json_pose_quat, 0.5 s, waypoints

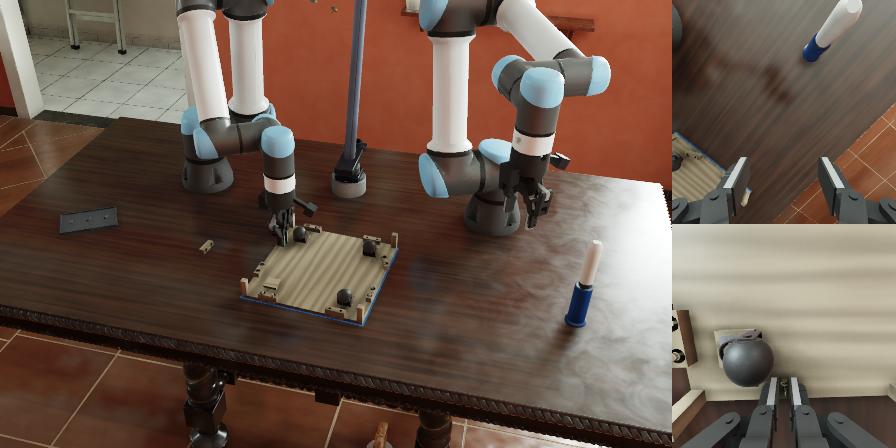R 326 -98 36, 0 0 -100, 99 -11 0, 10. L 469 469 296, -1 0 -100, 77 64 -1, 63. Camera 1724 401 1075, -80 -20 -56, -25 97 1
{"right": {"position": [0.326, -0.098, 0.036], "rotation": [0.001, 0.745, 0.667, 0.001], "gripper": 0.010}, "left": {"position": [0.469, 0.469, 0.296], "rotation": [0.004, -0.424, -0.906, 0.001], "gripper": 0.063}}

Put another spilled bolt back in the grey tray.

{"right": {"gripper": 0.000}}
